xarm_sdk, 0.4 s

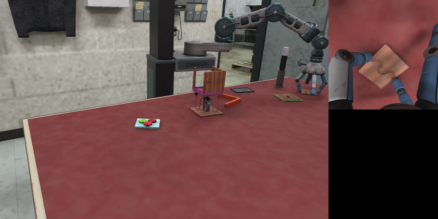R 614 -370 779, 0 0 -100, 77 -64 0, 72, tips 0 -46 158, 124 0 138, 0 45 158, -124 0 138. Base. Camera -605 -1431 1169, 29 89 -36, 95 -31 2
arm.set_servo_cartesian([613.8, -370.2, 779.3, 179.9, 0.1, 50.6])
arm.set_gripper_position(381)
arm.move_thumb(0.0, -45.8, 157.6)
arm.move_index(123.7, 0.0, 138.4)
arm.move_middle(0.0, 45.2, 157.6)
arm.move_ring(-124.0, 0.0, 137.9)
base.move(0.0, 0.0, 0.0)

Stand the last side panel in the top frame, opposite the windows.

arm.set_servo_cartesian([614.4, -370.3, 778.5, 179.7, 0.1, 50.7])
arm.set_gripper_position(318)
arm.move_thumb(0.0, -39.7, 156.6)
arm.move_index(121.7, 0.0, 140.4)
arm.move_middle(0.0, 36.9, 155.7)
arm.move_ring(-120.0, 0.0, 141.9)
